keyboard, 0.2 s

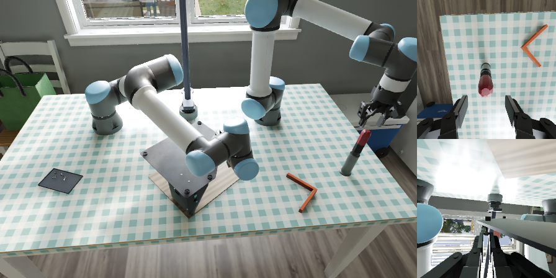R 54 708 807, -26 28 92, -95 7 -29, 8. L 601 598 756, -1 100 1, -100 -1 -6, 60. Camera 1638, 1 67 74, 100 -1 0

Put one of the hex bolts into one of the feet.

R> f2 x1
